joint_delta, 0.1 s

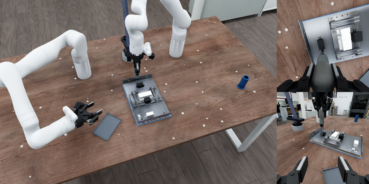R joints -50 80 -53 74 -3 95 124, 443 -325 130, -45 85 -26, 88 47 1, 60. L joints 98 35 60 102 -34 62 -103, 283 -42 169, 2 1 -100, 97 -24 1, 34. Camera 1131 -337 1096, -58 21 -78, 32 95 1

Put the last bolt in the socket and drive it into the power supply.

L500501501499502501499466
